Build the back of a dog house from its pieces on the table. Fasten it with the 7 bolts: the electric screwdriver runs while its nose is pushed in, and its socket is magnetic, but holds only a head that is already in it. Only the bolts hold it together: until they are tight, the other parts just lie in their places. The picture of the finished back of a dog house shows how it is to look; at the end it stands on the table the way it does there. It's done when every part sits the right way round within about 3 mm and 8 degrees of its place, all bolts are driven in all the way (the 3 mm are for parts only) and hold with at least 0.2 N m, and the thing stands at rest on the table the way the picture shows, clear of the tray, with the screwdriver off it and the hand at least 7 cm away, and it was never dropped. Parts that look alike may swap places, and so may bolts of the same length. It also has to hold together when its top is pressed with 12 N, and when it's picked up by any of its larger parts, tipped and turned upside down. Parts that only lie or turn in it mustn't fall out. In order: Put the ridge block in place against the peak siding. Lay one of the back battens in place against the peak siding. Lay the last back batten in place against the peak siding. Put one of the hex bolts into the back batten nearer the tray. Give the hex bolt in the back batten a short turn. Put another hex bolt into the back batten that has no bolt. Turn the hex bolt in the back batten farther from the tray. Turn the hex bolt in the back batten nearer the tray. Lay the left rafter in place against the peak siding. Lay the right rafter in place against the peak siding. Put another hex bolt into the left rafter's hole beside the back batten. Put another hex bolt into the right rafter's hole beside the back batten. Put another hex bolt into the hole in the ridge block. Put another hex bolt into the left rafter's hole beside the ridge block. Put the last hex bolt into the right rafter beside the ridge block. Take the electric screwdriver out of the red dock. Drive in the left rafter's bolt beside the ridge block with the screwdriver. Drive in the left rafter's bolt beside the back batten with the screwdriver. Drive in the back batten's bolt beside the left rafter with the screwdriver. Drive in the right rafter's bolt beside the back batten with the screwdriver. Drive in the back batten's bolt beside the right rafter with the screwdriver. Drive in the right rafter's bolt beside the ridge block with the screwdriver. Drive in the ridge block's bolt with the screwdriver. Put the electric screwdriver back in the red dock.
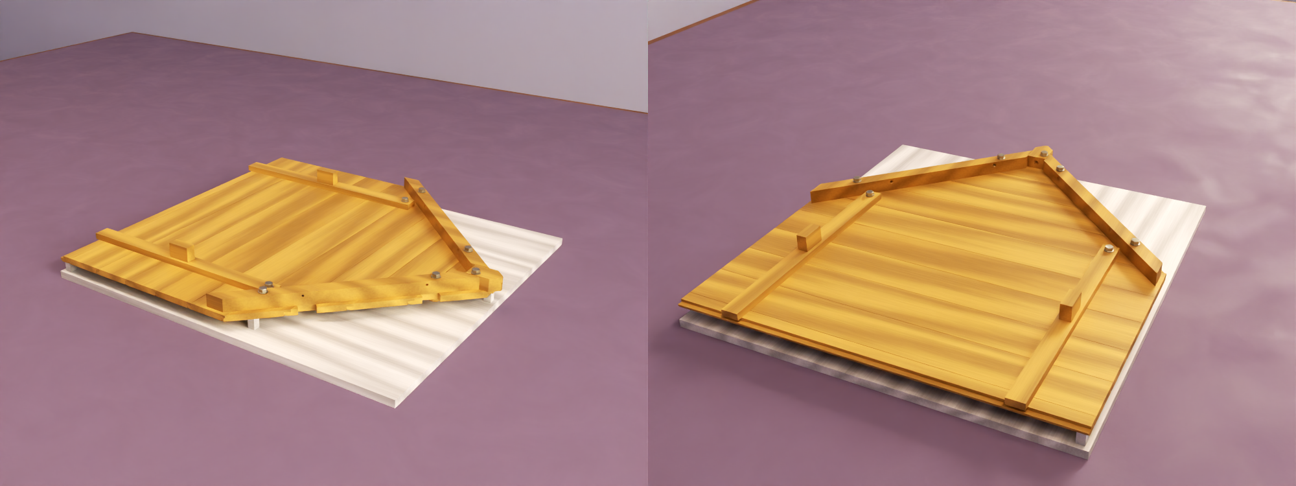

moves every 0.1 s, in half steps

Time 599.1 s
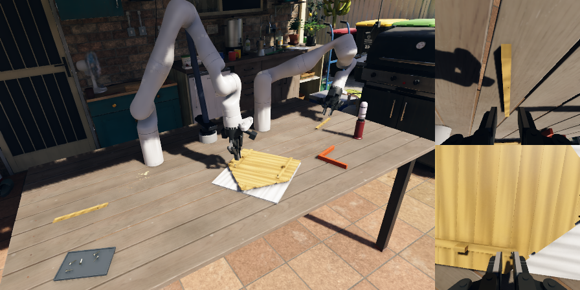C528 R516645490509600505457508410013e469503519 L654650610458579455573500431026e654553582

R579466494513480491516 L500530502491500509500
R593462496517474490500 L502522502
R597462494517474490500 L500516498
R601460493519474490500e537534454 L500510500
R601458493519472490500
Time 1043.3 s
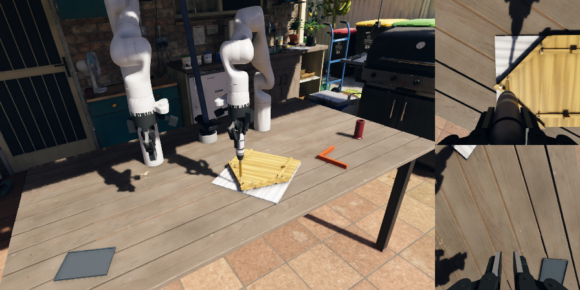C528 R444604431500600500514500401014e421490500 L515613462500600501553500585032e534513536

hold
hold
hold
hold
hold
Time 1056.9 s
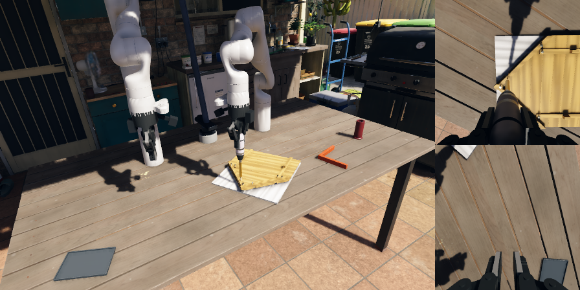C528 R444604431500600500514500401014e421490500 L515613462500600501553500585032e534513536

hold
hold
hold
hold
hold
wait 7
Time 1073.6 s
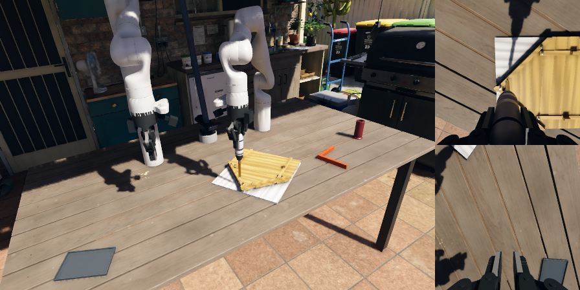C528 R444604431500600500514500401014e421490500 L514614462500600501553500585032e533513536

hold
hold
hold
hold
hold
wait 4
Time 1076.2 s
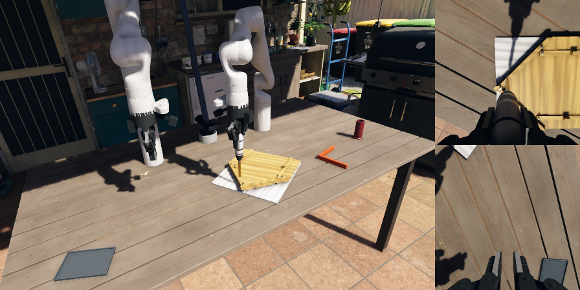C528 R444604431500600500514500401014e421490500 L514614462500600501553500585032e533513536

hold
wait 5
L500500500
L500502500
L500502500
L500504500
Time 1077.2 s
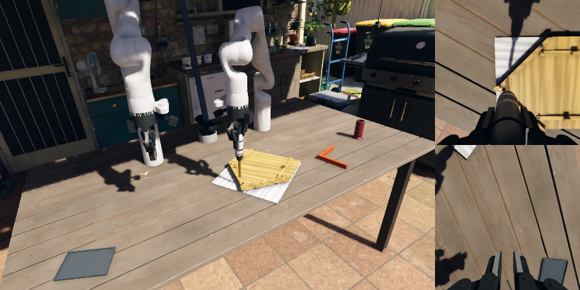C528 R444604431500600500514500401014e421490500 L514614462500600501553500585032e533513536

L500506500
L500506500
L500506500e492502501
L500504500
L500504500
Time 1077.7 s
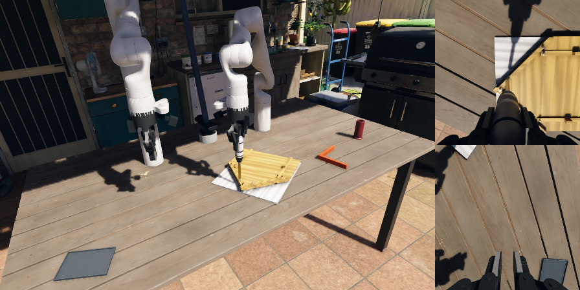C528 R444604431500600500514500401014e421490500 L514616462500600501553500585032e532514536

L500502500
L500502500
L500502500
hold
L500500500
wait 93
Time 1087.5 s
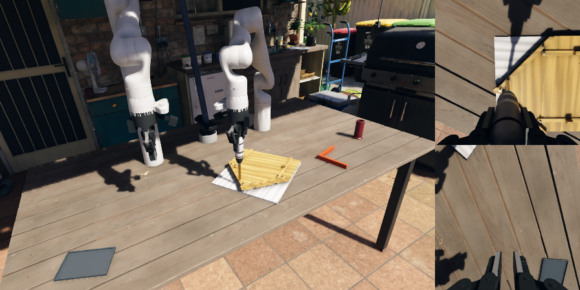C528 R444604431500600500514500401014e421490500 L514617462500600500553500585032e532514536

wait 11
L500502500
L500504500
L500508500
L500510502
L500512502
L500512502
L500514502
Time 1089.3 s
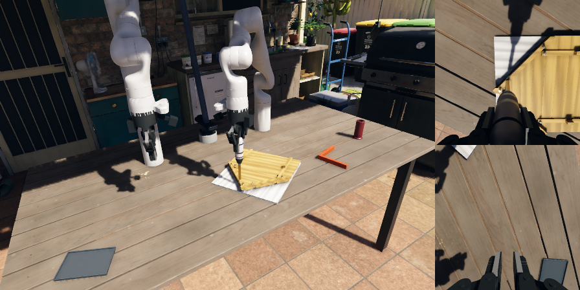C528 R444604431500600500514500401014e421490500 L514617462500600500553500585032e532514536

hold
hold
hold
hold
hold
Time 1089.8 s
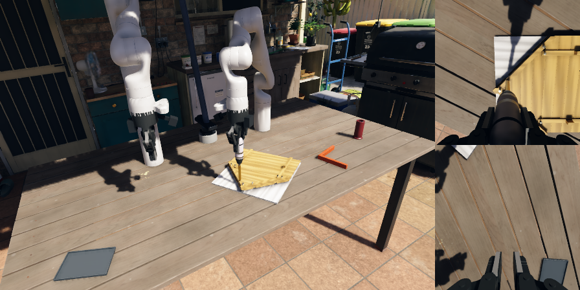C528 R444604431500600500514500401014e421490500 L514618462500600500553500585032e532514536

hold
L500512500
hold
hold
L502512502
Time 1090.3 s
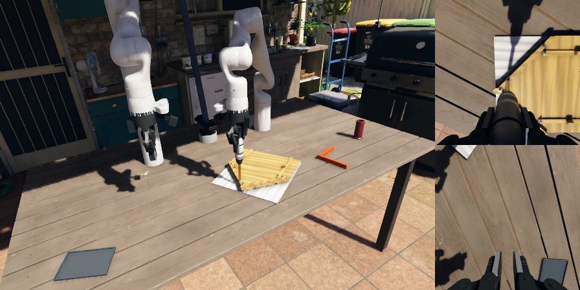C528 R444604431500600500514500401014e421490500 L514618462500600500553500585032e532514535

hold
hold
hold
hold
hold
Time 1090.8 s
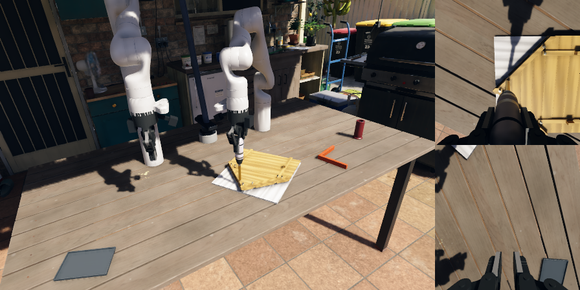C528 R444604431500600500514500401014e421490500 L514618462500600500553500585032e532514536

hold
hold
hold
hold
hold
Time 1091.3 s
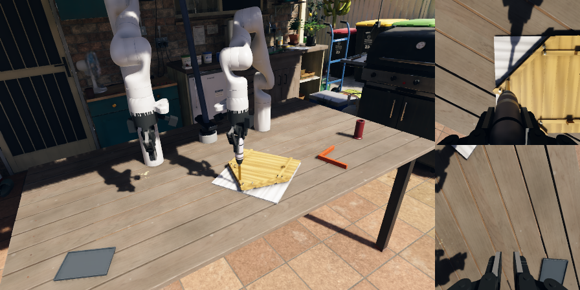C528 R444604431500600500514500401014e421490500 L514618462500600500553500585032e532514536

hold
hold
hold
hold
hold
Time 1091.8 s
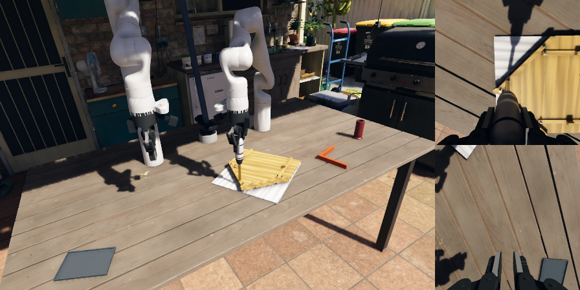C528 R444604431500600500514500401014e421490500 L514618462500600500553500585032e532514536

hold
hold
hold
hold
hold
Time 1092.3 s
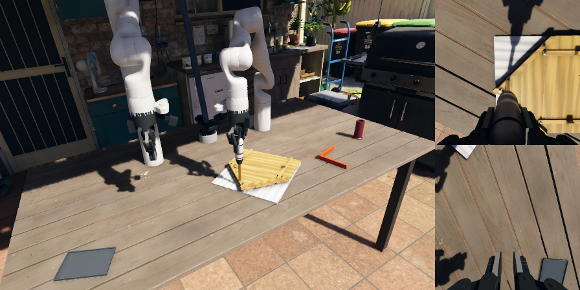C528 R444604431500600500514500401014e421490500 L514618462500600500553500585032e532514536

hold
hold
hold
hold
hold
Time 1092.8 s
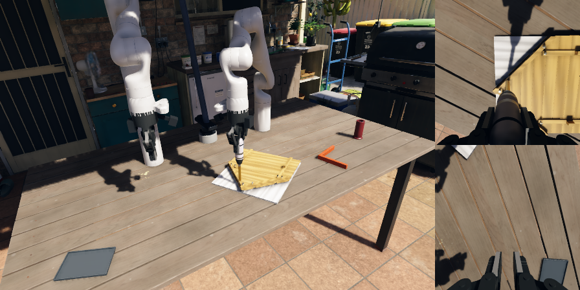C528 R444604431500600500514500401014e421490500 L514618462500600500553500585032e532514536

hold
hold
hold
hold
hold
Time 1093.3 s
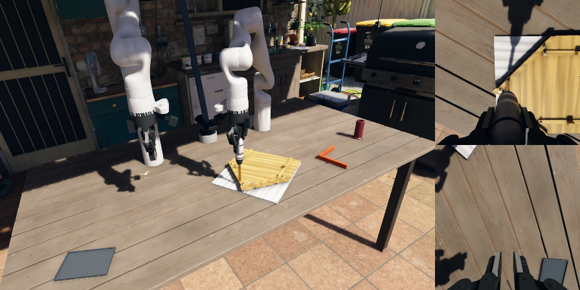C528 R444604431500600500514500401014e421490500 L514618462500600500553500585032e532514536

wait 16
L500510500
hold
L500512502
hold
hold
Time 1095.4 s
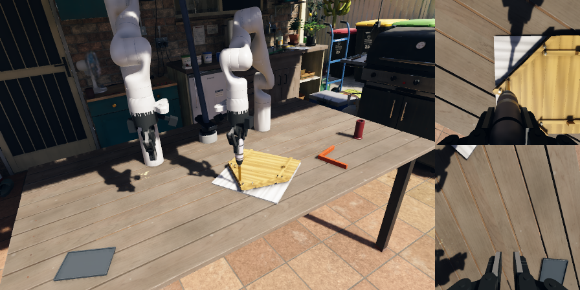C528 R444604431500600500514500401014e421490500 L514619462500600500553500585032e532514536

hold
hold
hold
hold
hold
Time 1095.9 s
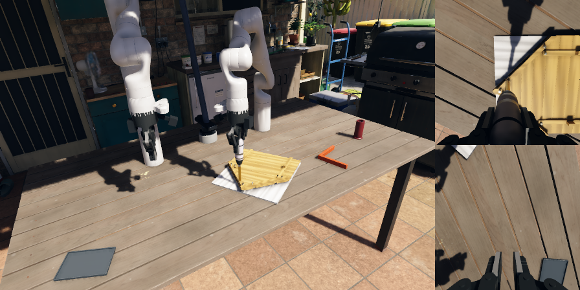C528 R444604431500600500514500401014e421490500 L514619462500600500553500585032e532514536

L500512502
hold
hold
hold
hold
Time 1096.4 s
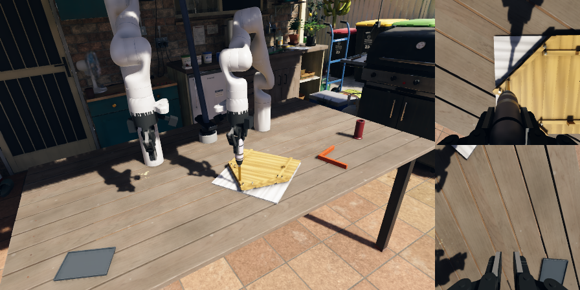C528 R444604431500600500514500401014e421490500 L514619462500600500553500585032e532514536

hold
hold
hold
hold
hold
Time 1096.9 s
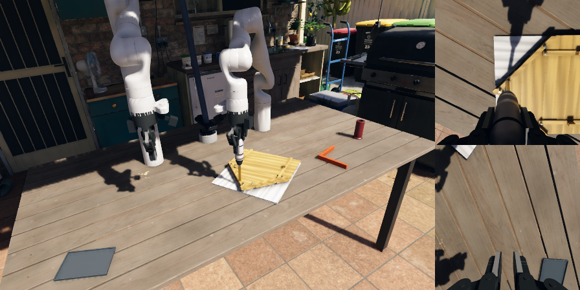C528 R444604431500600500514500401014e421490500 L514619462500600500553500585032e532514536

L502510500
L502512502
hold
hold
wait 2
L500512500
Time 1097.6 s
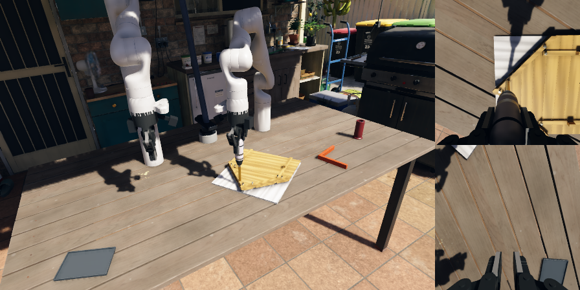C528 R444604431500600500514500401014e421490500 L514619462500600500553500585032e532514535

hold
hold
L502510502
hold
hold
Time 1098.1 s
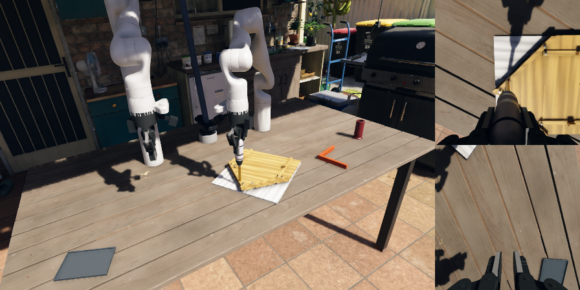C528 R444604431500600500514500401014e421490500 L514619462500600500553500585032e532514535

hold
hold
hold
hold
hold
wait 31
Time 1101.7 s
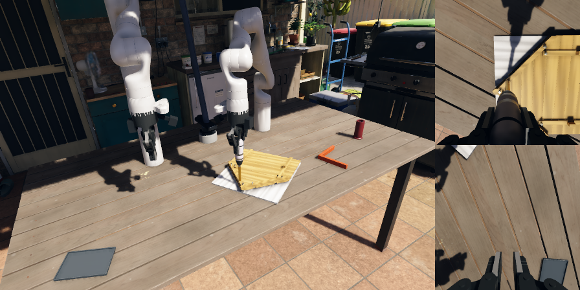C528 R444604431500600500514500401014e421490500 L514619462500600500553500585032e532514535

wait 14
L502508502500500500500
L502502502498500500500
L503498506496500504500
L507500511491500507500
L512500517485500510500
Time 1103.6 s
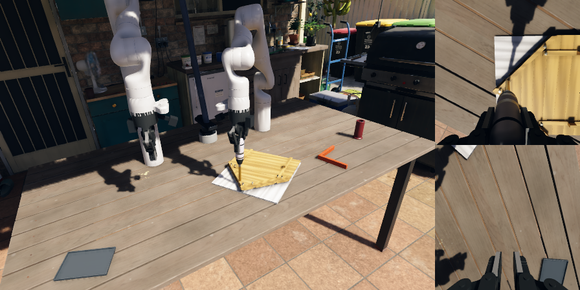C528 R444604431500600500514500401014e421490500 L515619464497600496553505585032e534510539

L514502522483500512500
L516504524481500512500
L515506526478500514500
L515506526478500514500
L514506524481500512500
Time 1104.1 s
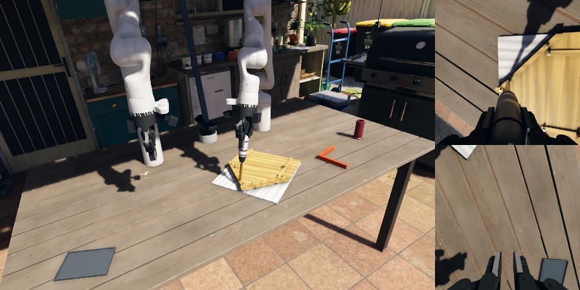C528 R444604431500600500514500401014e421490500 L520620471485596476550529581032e545499555

L510506517487500509500
L509504513489500507500
L505500507
L502494502498500502500
L500482500
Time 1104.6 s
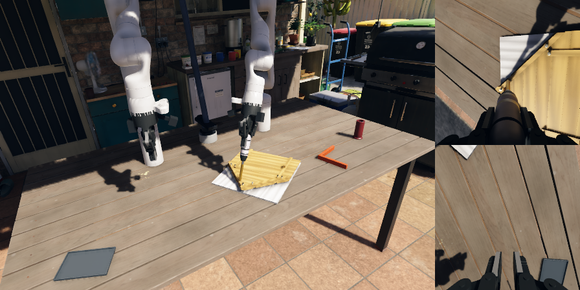C528 R444604431500600500514500401014e421490500 L522621474480592468549538579032e550496559

L502472500
L498470502500496500500
L493482507504490498500
L489490513508484497500e464498512
L486492519512476497500
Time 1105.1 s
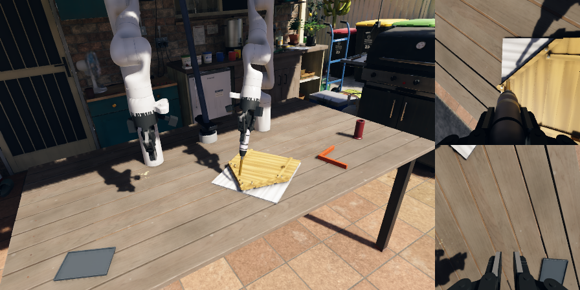C528 R444604431500600500514500401014e421490500 L521616476482593469543535583032e547494563

L481492524514472498500
L479492524514470498500
L479494526517468496500
L481496526519468496500
L479496528517468496500e460510500
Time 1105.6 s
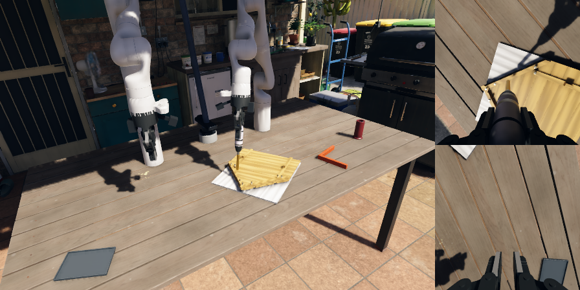C528 R444604431499600500514500401014e421490500 L516614483492598480518521596032e538495565

L479494528517466496500
L477494528516466498500
L479494526518468498500
L481496526516470498500
L483494524514472498500
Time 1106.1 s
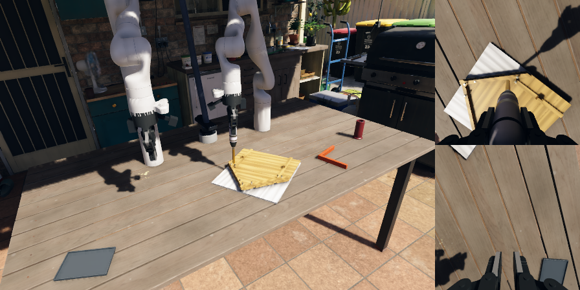C528 R444604431499600500514500401014e421490500 L510613491499600494488506599032e529498564

L486498519512480497500
L491500511508488499500
L496502504504494498500
L500502502
hold
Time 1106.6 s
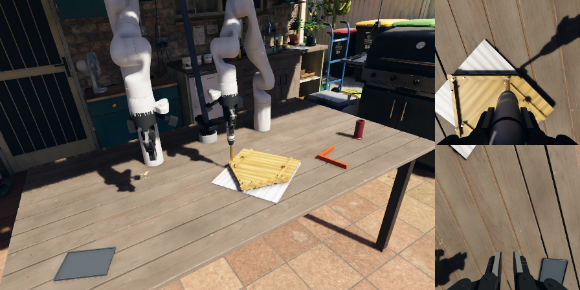C528 R444604431500600500514500401014e421490500 L508613493501600501477500597032e526500562

L500500500
hold
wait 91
L500500500
L498504500
L496508500
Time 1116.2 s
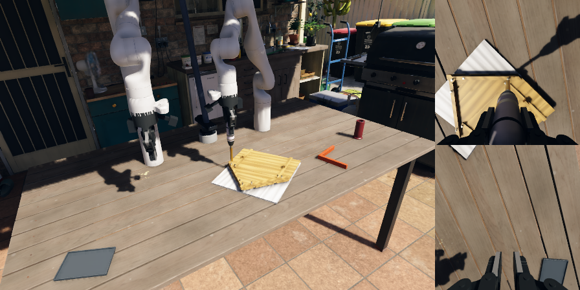C528 R444604431500600500514500401014e421490500 L508614493501600501477500597032e526500561

L496508500
L498504500
L498504500
hold
L500502500
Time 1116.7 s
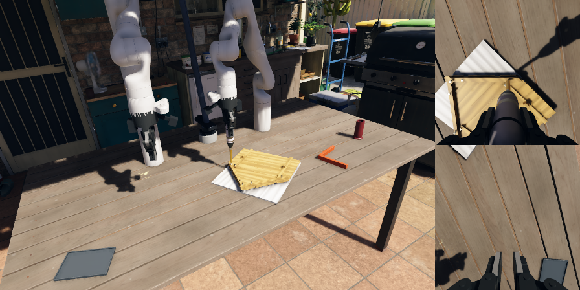C528 R444604431500600500514500401014e421490500 L507615493501600501477500597032e526500561

L500502500
L500502500
L500502500
hold
L500502500
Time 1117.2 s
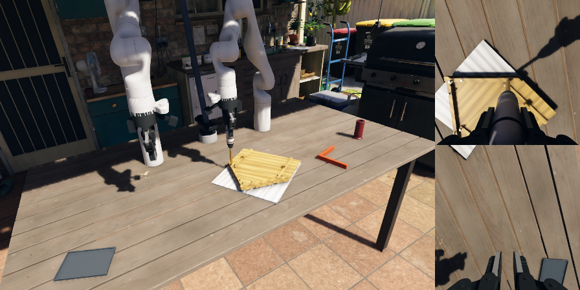C528 R444604431500600500514500401014e421490500 L507616493501600501477500597032e526501560

hold
L500502500
hold
hold
hold
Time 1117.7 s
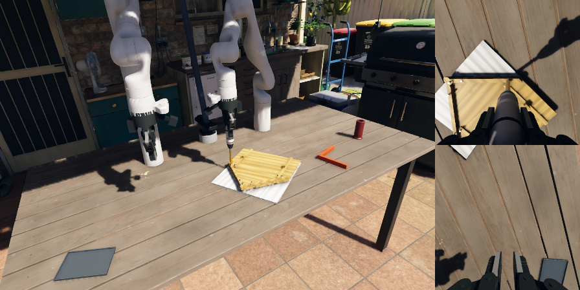C528 R444604431500600500514500401014e421490500 L507617493500600500477500597032e525501560

hold
hold
hold
hold
hold
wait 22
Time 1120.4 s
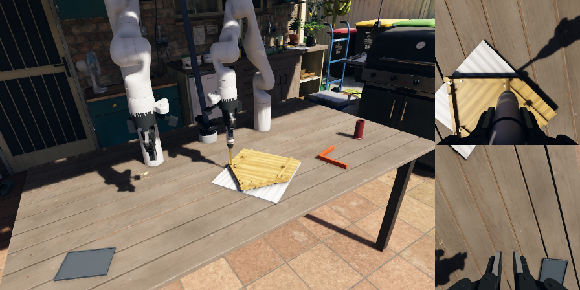C528 R444604431500600500514500401014e421490500 L507617493501600500477500597032e526501560

hold
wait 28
L500500500
L500502500
L500504500
L502508502
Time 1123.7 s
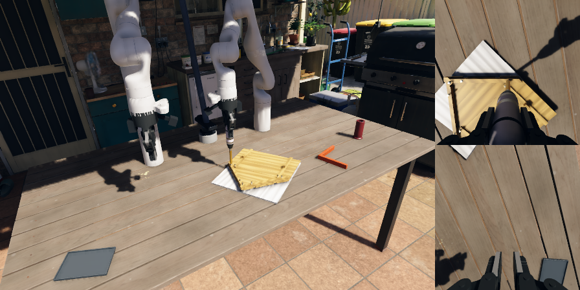C528 R444604431500600500514500401014e421490500 L507617493500600501477500597032e525501560

L502510502
L502512502
L500512502
hold
hold
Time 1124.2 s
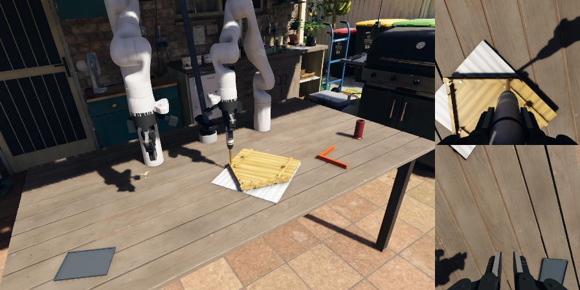C528 R444604431500600500514500401014e421490500 L507617493500600500477500597032e525501560

L502510502
hold
hold
L500510502
hold
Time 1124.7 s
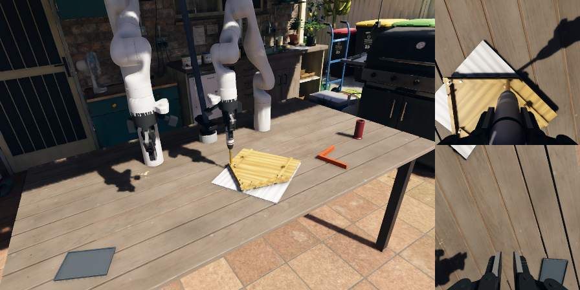C528 R444604431500600500514500401014e421490500 L507618493500600500477500597032e525501560

hold
hold
L502510502
hold
hold
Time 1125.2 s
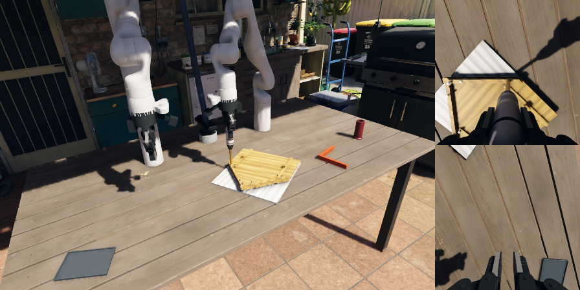C528 R444604431500600500514500401014e421490500 L507618493500600500477500597032e525501560

hold
hold
hold
hold
hold
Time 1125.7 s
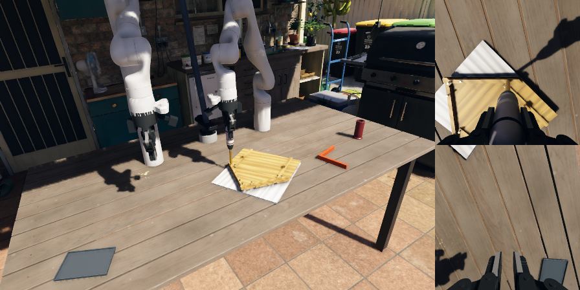C528 R444604431500600500514500401014e421490500 L507618493500600500477500597032e525501560

hold
hold
hold
hold
hold
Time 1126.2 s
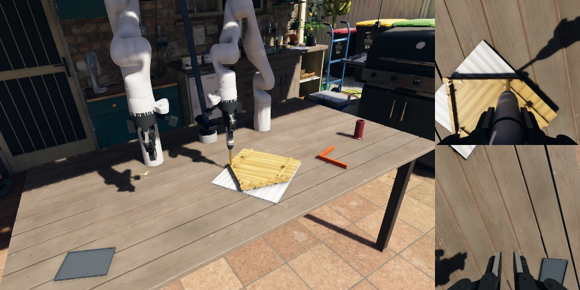C528 R444604431500600500514500401014e421490500 L507618493500600500477500597032e525501560

hold
hold
hold
hold
hold
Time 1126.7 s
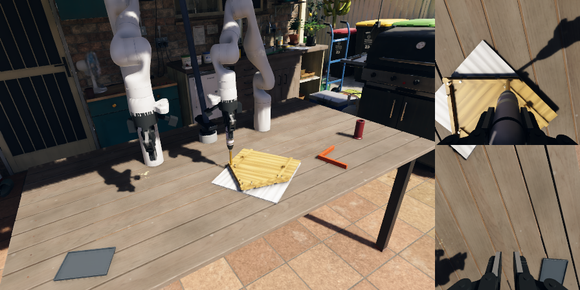C528 R444604431500600500514500401014e421490500 L507618493500600500477500597032e525501560

hold
L500508502
hold
hold
hold
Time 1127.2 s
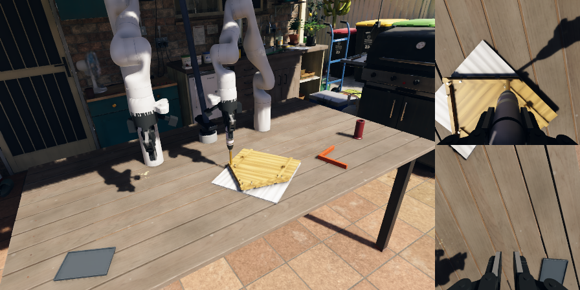C528 R444604431500600500514500401014e421490500 L507618493501600500477500597032e525501560

hold
hold
hold
hold
hold
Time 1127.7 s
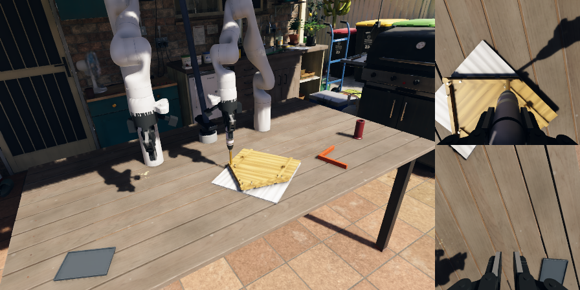C528 R444604431500600500514500401014e421490500 L507618493501600500477500597032e525501560

hold
hold
hold
hold
hold
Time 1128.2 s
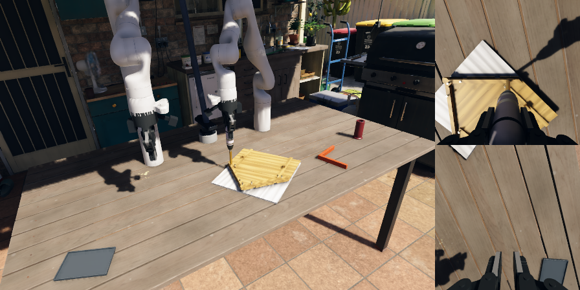C528 R444604431500600500514500401014e421490500 L507618493501600500477500597032e525501560

hold
hold
hold
hold
hold
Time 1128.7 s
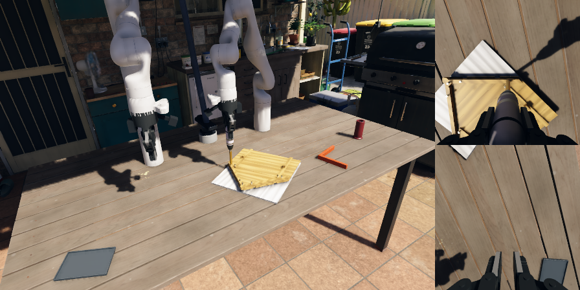C528 R444604431500600500514500401014e421490500 L507618493501600500477500597032e525501560

hold
hold
hold
hold
hold
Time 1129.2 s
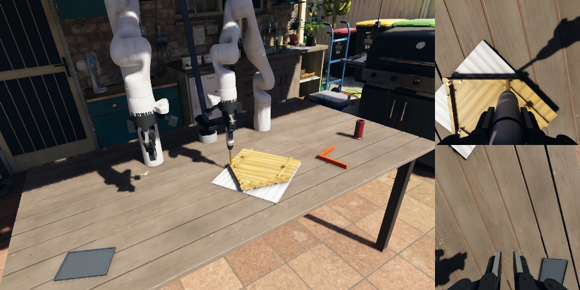C528 R444604431500600500514500401014e421490500 L507618493501600500477500597032e525501560

hold
hold
hold
L502508502
L502510502
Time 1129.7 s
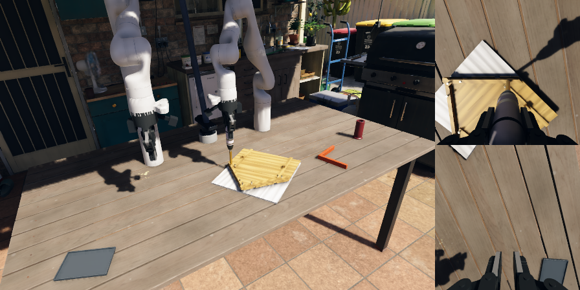C528 R444604431500600500514500401014e421490500 L507618493501600500477500597032e525501560

hold
L500510502
hold
L500510502
L502510502
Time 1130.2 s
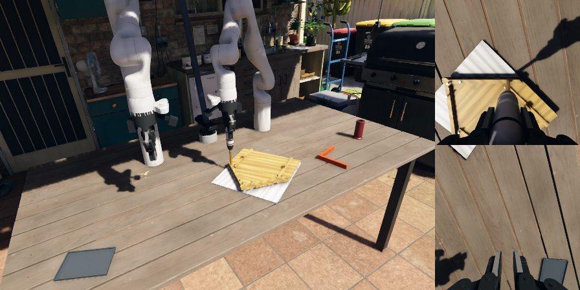C528 R444604431500600500514500401014e421490500 L507618493501600500477500597032e525501560

hold
L502510502
hold
hold
L500510502
